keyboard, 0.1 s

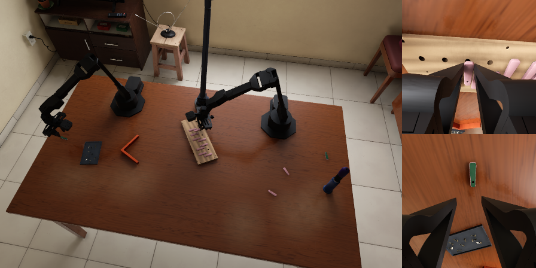R -789 1314 878, 0 100 -1, 34 1 94, 34. L -15 1354 937, -24 97 -9, 34 0 -94, 12. Camera 1395, -1 83 55, 100 1 0

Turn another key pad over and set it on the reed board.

R> a1 w1 L> x10
